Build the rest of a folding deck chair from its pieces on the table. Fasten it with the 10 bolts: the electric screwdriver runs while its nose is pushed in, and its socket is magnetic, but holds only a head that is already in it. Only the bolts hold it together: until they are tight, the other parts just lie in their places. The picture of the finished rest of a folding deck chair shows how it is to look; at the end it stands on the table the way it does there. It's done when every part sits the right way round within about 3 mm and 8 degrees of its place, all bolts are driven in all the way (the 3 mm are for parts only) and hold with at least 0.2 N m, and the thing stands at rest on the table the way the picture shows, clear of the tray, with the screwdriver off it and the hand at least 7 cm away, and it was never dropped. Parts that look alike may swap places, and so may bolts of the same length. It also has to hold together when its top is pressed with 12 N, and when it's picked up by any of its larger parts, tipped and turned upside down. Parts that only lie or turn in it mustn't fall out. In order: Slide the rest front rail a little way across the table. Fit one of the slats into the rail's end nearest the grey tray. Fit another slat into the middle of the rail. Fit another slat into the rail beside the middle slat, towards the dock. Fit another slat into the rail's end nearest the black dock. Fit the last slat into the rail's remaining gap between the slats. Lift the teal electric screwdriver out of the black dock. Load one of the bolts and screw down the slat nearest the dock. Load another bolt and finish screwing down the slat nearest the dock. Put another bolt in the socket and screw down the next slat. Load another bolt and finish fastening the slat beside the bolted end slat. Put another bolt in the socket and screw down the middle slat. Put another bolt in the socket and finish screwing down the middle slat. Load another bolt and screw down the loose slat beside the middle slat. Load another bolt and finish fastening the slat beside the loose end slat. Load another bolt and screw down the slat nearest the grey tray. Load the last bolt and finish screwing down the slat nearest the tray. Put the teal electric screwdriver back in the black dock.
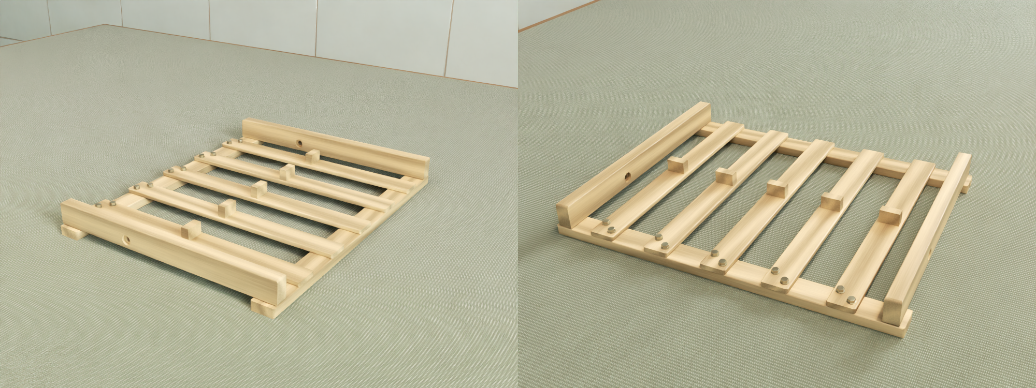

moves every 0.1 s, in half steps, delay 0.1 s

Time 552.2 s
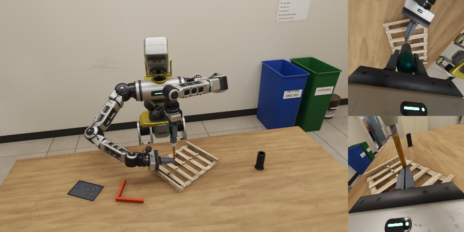C530 R498708502597518514514500401001e388688538 L498668502501600500466500594037e557621543

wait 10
L500498502500498500500
hold
hold
L500498500
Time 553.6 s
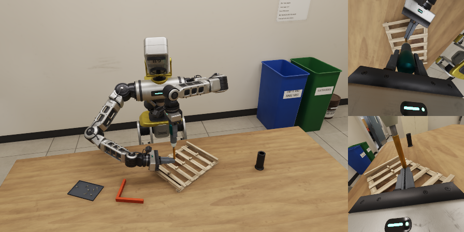C530 R498708502597518514514500401001e388688539 L498668503501600500465501594037e557621543

hold
hold
R500500500500500500514
R500500500500500500510
hold
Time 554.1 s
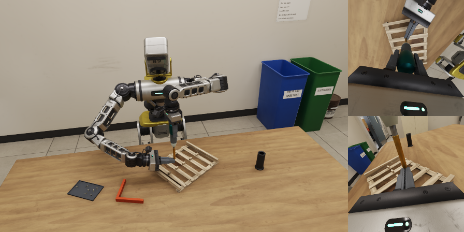C530 R498708502597518514514500401001e388688539 L498668503501600500465501594037e557621543

hold
hold
R488498500 L508494500
R472494497 L522488503
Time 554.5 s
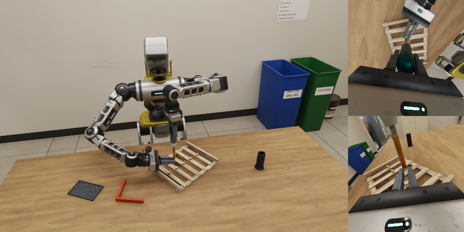C530 R498708502597518514514500401011e388688538 L498668503501600500465500594037e557621543

R450494493 L544492505
R430494488500500502500 L564508506
R412502484496500512500 L582520504
R401508479491498524503 L592526504
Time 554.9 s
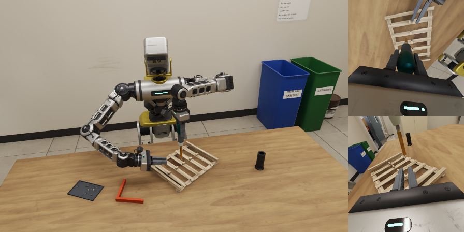C530 R488707501597519514514500401011e382686542 L507668503501600500465501594037e564621546

R395514479489496536500 L596526505
R395520479487496544500e458436509 L596526507e565518540
R394520481485496546496 L588526506
R390518481485494548500 L574528506
